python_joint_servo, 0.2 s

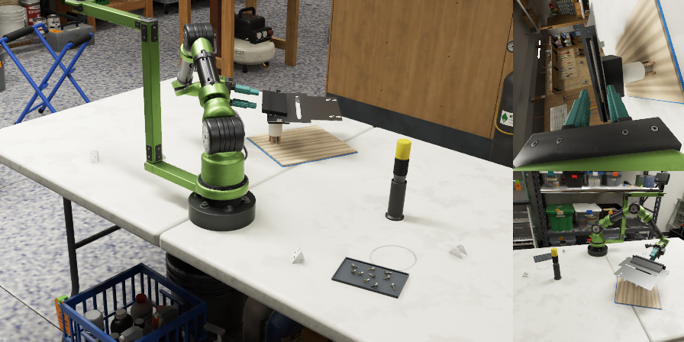R joints -58 51 -1 86 -109 116 10, 403 247 908, 63 -76 -16, -10 12 -99, 32. Camera -1131 -1054 1618, 69 58 -43, 65 -76 3
arm.servo_j([-1.010, 0.891, -0.017, 1.499, -1.909, 2.028, 0.182])
arm.gripper.move(0.032)

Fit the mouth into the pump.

arm.servo_j([-0.958, 0.899, 0.019, 1.516, -1.958, 2.033, 0.197])
